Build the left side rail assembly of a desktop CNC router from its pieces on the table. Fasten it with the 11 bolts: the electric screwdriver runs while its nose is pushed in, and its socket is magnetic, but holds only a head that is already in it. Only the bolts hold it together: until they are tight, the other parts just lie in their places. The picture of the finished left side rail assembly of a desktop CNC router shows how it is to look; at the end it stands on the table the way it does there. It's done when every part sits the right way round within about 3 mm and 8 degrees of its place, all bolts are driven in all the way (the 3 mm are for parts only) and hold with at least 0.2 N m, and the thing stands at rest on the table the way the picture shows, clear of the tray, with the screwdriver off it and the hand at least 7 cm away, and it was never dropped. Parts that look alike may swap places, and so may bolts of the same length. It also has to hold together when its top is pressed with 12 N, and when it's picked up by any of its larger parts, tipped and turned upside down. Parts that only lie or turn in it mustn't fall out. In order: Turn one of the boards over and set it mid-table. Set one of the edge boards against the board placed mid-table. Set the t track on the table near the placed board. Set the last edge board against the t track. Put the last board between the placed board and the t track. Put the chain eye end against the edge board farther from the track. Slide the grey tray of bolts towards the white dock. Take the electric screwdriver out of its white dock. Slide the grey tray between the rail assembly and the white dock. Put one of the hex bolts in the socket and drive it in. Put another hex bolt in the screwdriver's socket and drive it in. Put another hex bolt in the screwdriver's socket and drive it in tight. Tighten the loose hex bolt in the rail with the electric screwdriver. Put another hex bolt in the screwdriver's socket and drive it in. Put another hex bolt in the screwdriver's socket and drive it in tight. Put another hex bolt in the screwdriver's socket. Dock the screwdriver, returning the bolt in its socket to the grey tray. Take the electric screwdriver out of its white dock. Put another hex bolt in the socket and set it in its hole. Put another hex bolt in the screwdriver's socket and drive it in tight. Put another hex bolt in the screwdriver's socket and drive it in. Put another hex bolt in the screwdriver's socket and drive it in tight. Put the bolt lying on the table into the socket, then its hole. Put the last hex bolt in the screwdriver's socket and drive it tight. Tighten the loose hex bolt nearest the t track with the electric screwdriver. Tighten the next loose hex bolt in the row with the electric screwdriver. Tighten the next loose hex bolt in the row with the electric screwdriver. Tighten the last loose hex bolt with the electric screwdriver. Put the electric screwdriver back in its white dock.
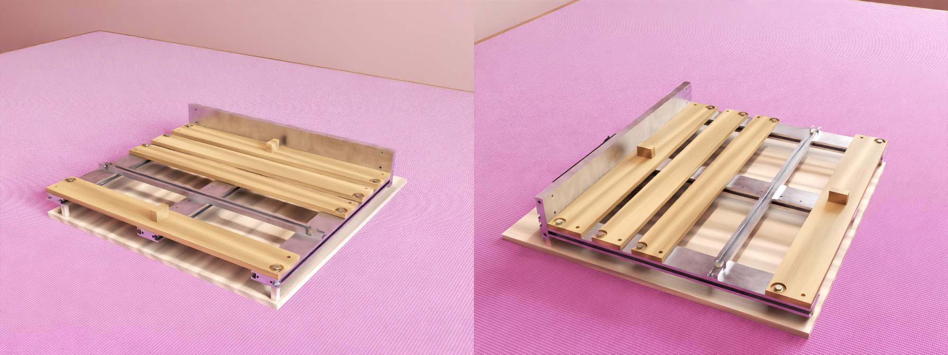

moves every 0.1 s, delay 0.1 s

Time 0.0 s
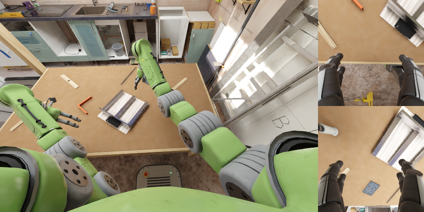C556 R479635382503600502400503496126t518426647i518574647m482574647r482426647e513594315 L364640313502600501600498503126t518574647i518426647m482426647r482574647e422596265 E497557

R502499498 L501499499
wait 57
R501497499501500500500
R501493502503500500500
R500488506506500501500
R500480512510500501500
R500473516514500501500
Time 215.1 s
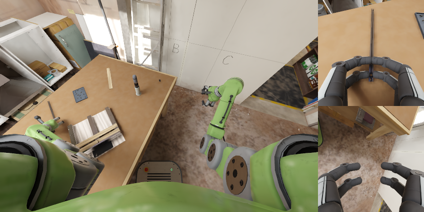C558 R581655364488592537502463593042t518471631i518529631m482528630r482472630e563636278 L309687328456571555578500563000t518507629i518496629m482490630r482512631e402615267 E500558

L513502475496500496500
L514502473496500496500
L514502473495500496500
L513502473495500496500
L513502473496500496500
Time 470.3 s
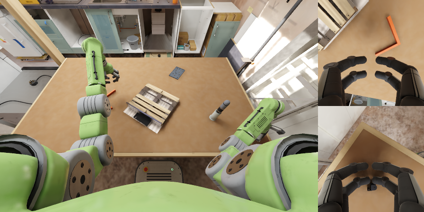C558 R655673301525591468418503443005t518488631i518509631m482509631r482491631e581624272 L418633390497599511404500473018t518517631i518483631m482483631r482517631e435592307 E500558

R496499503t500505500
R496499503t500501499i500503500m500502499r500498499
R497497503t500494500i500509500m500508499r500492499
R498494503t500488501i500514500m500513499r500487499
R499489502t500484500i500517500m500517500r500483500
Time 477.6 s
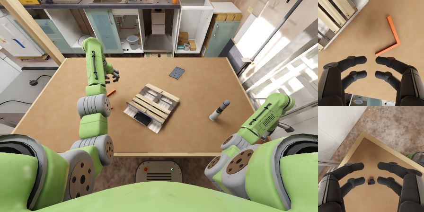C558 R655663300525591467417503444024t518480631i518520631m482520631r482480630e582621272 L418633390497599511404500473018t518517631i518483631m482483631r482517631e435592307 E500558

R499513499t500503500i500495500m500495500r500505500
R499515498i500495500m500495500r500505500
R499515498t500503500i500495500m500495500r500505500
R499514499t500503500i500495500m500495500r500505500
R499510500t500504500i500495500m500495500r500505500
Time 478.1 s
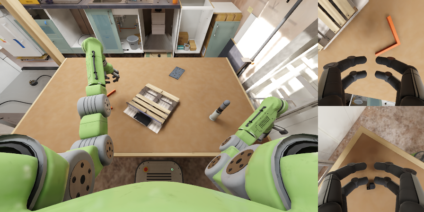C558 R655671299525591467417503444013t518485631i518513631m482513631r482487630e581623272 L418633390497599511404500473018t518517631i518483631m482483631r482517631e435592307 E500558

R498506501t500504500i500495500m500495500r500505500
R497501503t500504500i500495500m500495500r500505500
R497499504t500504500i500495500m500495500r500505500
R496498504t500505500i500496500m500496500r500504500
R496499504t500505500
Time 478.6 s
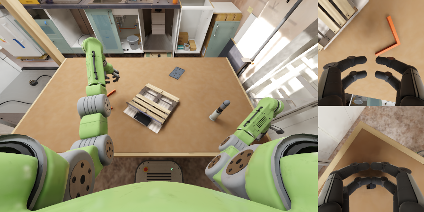C558 R654673301525591467417503444000t518491631i518506631m482507631r482493631e581624272 L418633390497599511404500473018t518517631i518483631m482483631r482517631e435592307 E500558

R496499504t500500499i500503499m500503499r500498499
R497498503t500493499i500509499m500508499r500492499
R498495502t500487499i500514499m500514499r500487499
R499489500t500483501i500517500m500517500r500483500
R500483499t500483500i500518500m500519500r500481500
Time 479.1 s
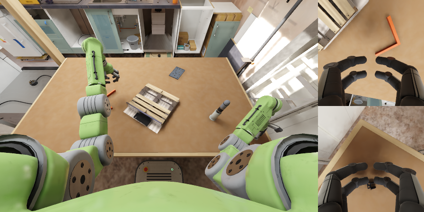C558 R653672303525591467417503444016t518483631i518516630m482516630r482484630e580623273 L418633390497599511404500473018t518517631i518483631m482483631r482517631e435592307 E500558

R500478498t500484505i500519507m500519507r500481507
R499474498t500488507i500514508m500514508r500486508e504494503
R499476499
R499481500
R499488500i500501501
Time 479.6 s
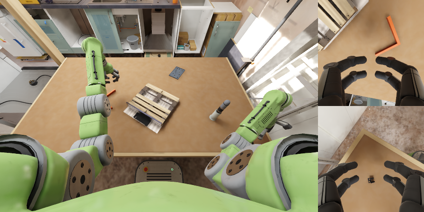C558 R653660303525591468417503444059t518463638i518537638m482538638r482462638e581620274 L418633390497599511404500473018t518517631i518483631m482483631r482517631e435592307 E500558

hold
hold
Rt500499500
hold
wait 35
R499499499502504499500
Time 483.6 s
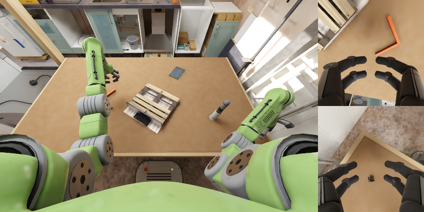C558 R652658303525591467417503444060t518462638i518538639m482538639r482462639e582619274 L418633390497599511404500473018t518517631i518483631m482483631r482517631e435592307 E500558

R499500499503509498500i500499499m500499499r500501499
R499501500506518495500t500504495i500494492m500494492r500506492
R500501501510528491500t500512492i500488492m500488492r500511492
R500501501512536489500i500489494m500489494r500511494
R499501502513540488500i500490498m500490498r500510498
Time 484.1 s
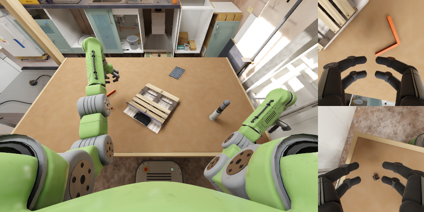C558 R653658304524592470404517476044t518470632i518530632m482530632r482470632e582618274 L418633390497599511404500473018t518517631i518483631m482483631r482517631e435592307 E500558

R498502502513543488500t500503499i500494499m500494499r500505499
R498502501513544489500t500502500i500496500r500504500
R499502502513544490500t500503500
R499502502513544490500t500503500e501498498
R499502502512545491500
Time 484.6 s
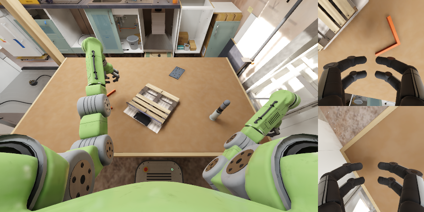C558 R653660305520594474424532557030t518476630i518522631m482522630r482478631e582614272 L418633390497599511404500473018t518517631i518483631m482483631r482517631e435591307 E500558

R498501503512545491500
R498501503512545492500
R498501502511545493500
R499501502511545493500
R499501502511546494500
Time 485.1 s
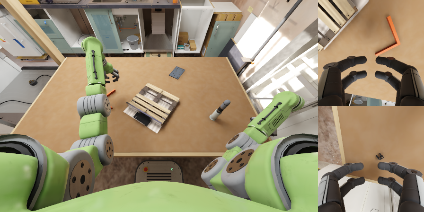C558 R652660306515597479499521598028t518478630i518522631m482522630r482478631e582611271 L418633390497599511404500473018t518517631i518483631m482483631r482517631e435591307 E500558

R498501502510546495500
R498500503510546496500e501497499
R499500503509546496500
R499500502509546497500
R498499502509547498500
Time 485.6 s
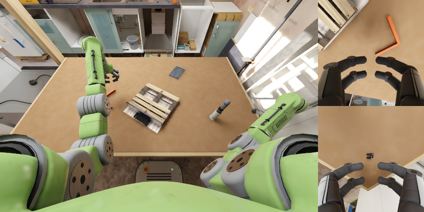C558 R651661308509599486576502565028t518478630i518522631m482522630r482478631e582608270 L418632390497599511404500473018t518517631i518483631m482483631r482517631e435591307 E500558

R498500502508547498500
R498500502508547499500
R498499503508547500500
R498499503507546500500
R499499503507546501500e501497499
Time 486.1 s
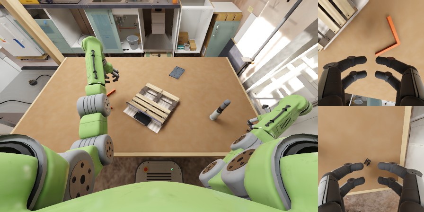C558 R649661310503600496598496483028t518478630i518522631m482522630r482478631e582604268 L418632390497599511404500473018t518517631i518483631m482483631r482517631e435591307 E500558

R499501502506541501500
R499504502505533502500
R499506501503522501500
R500505500502511500500
R499503500501504500500
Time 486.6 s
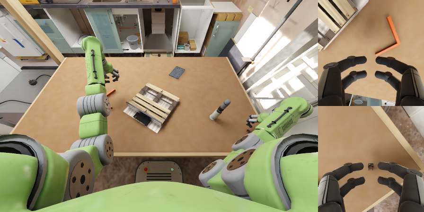C558 R648663312501600504571502430028t518478630i518522631m482522630r482478631e583603267 L418632390497599511404500473018t518517631i518483631m482483631r482517631e435591307 E500558

R499501499
R499500499500500500500
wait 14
R500501499
R500503499
R500508499
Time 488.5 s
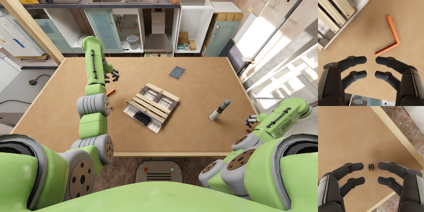C558 R648664312501600504570503428028t518478630i518522631m482522630r482478631e583603267 L418632390497599511404500473018t518517631i518483631m482483631r482517631e435591307 E500558

R500513499
R500515499
R501514499
R501512500
R500511500
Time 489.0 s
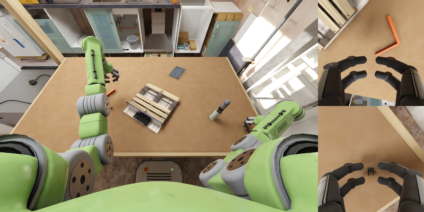C558 R649671312500600504570503428028t518478630i518522631m482522630r482478631e583606267 L418632390497599511404500473018t518517631i518483631m482483631r482517631e435591307 E500558

R500508500
R500506499
hold
R499501499
hold
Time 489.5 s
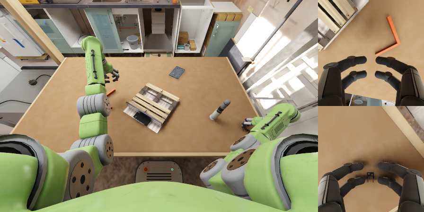C558 R649675312501600504570503428028t518478630i518522631m482522630r482478631e584607268 L418632390497599511404500473018t518517631i518483631m482483631r482517631e435591307 E500558

R499499499
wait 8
Ri500499500r500501500
Rt500504500i500495500m500495500r500505500
R499500499
Rt500504500i500495500r500505500
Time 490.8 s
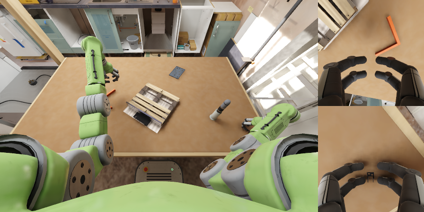C558 R649676312501600504570503428024t518480631i518519631m482520630r482481631e583607268 L418632390497599511404500473018t518517631i518483631m482483631r482517631e435591307 E500558

Rt500503500i500495500m500495500r500505500
Rt500503500i500495500r500505500
Rt500503500i500495500m500495500r500505500
Rt500504500i500495500m500495500r500505500
Rt500504500i500495500m500500501r500501500
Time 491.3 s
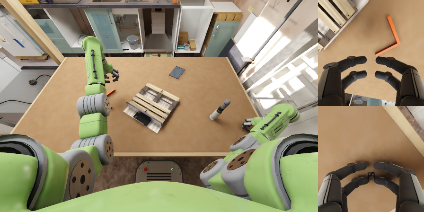C558 R649676312501600504570503428012t518485631i518512631m482514630r482487631e583607267 L418632390497599511404500473018t518517631i518483631m482483631r482517631e435591307 E500558

Rt500504500i500495500m500501500r500500499
Rt500504500i500495500
Rt500504500i500495500
Rt500504500
Rt500504500
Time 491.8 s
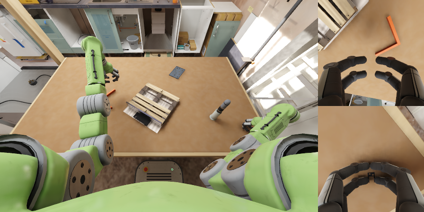C558 R649676312501600504570503428000t518491631i518505631m482515631r482487631e583607267 L418632390497599511404500473018t518517631i518483631m482483631r482517631e435591307 E500558

Rt500504500
Rt500500499i500497498m500498499r500502499
Rt500502497i500493495m500494497r500505497
Rt500505495i500489493m500490495r500509495
Rt500507494i500487491m500488493r500512493
Rt500507495i500488492r500511494
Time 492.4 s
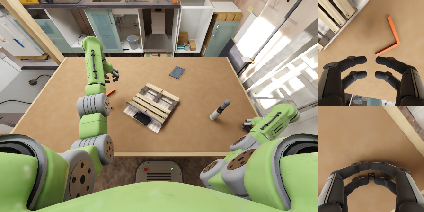C558 R649676312501600504570503428000t518492630i518504630m482513630r482488629e583607267 L418632390497599511404500473018t518517631i518483631m482483631r482517631e435591307 E500558

R500500500m500489494r500511494
Rt500507496
R499499499
hold
R499499499
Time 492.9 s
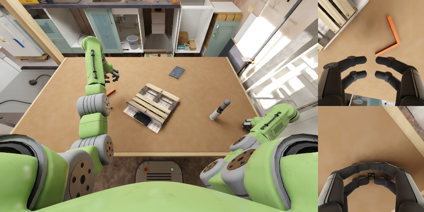C558 R649676312501600504570503428000t518492630i518504630m482513629r482488629e583607268 L418632390497599511404500473018t518517631i518483631m482483631r482517631e435591307 E500558

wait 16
R500498500
R500496500
R499494500
R499491499
R499488500
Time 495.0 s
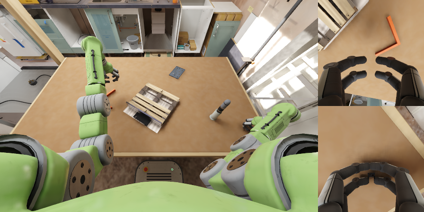C558 R649674313501600504570502428000t518492630i518504630m482513629r482488629e583607268 L418632390497599511404500473018t518517631i518483631m482483631r482517631e435591307 E500558

R498486501500499500500
R494487507500496500500
R489489517500492501500
R483492527499487501500
R478494537499482500500
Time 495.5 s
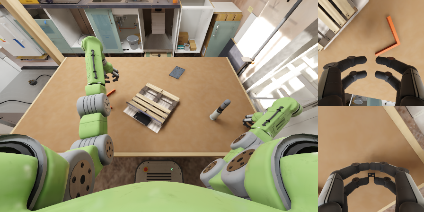C558 R646668318500600504575503434000t518492630i518504630m482513629r482488629e583604269 L418632390497599511404500473018t518517631i518483631m482483631r482517631e435591308 E500558

R474495543500479500500
R471496544500478501500
R469496541500478501500
R467496539501478500500
R465497537501479500500
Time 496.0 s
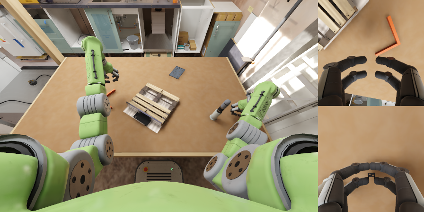C558 R631667340498600502595502469000t518492630i518504630m482513629r482488629e581602280 L418632390497599511404500473018t518517631i518483631m482483631r482517631e435591307 E500558

R464498536500479500500e491501520
R463499535500479501500
R462496534500479501500
R460493532501479501500
R457496528501479501500
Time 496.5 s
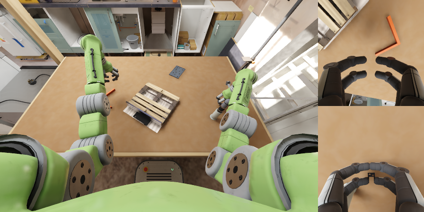C558 R612664360497600500600503509000t518492630i518504630m482513629r482488629e575599290 L418630390497599511404500473018t518517631i518483631m482483631r482517631e435590307 E500558

R456497526501480500500
R455497526500480500500
R453498524500479501500
R452498520500479501500
R450498515500480500500
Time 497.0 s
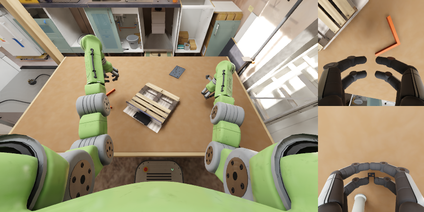C558 R588663374497600499589503546000t518492630i518504630m482513629r482488629e567597299 L418631390497599511404500473018t518517631i518483631m482483631r482517631e435590307 E500558

R448497513501480500500
R447496511501479501500
R447496509500479501500e478501509
R447497505500480501500 Le500497501
R447498500500480500500
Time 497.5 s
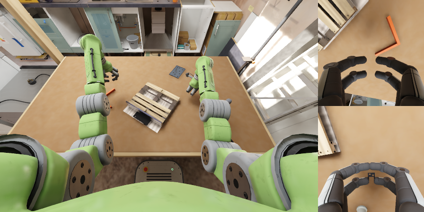C558 R559661381497600498564503576000t518492630i518504630m482513629r482488629e555595304 L418630390497599511404500473018t518517631i518483631m482483631r482517631e435589307 E500558

R447497496500480500500
R448498494500479501500
R449496494500479501500
R449497491500479501500e478504499
R449496487500479501500
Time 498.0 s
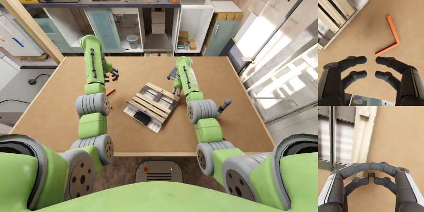C558 R531660380498600497530503595000t518492630i518504630m482513629r482488629e542596304 L418630390497599511404500473018t518517631i518483631m482483631r482517631e436589307 E500558

R449496484500479500500
R449495482500479500500
R450496480500479501500
R452496478500478501500
R454498473499478500500
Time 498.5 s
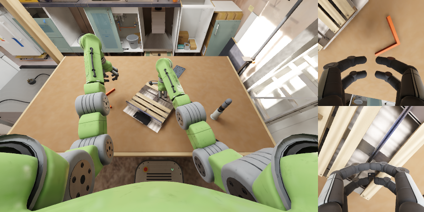C558 R504657371499600497490503600000t518492630i518504630m482513629r482488629e531597299 L418629390497599511404500473018t518517631i518483631m482483631r482517631e436589307 E500558

R456498469499479500500
R459496468500479501500
R462495466500478501500e486507484
R463495464500478501500
R464496462499478500500
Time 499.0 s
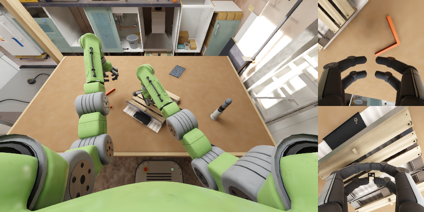C558 R480655355501600498451502587000t518492630i518504630m482513629r482488629e521598291 L418629390497599511404500473018t518517631i518483631m482483631r482517631e436588307 E500558

R465495461499478500500
R469497462500479500500
R473499465500480500500
R478503471499484500500
R485510482499489500500
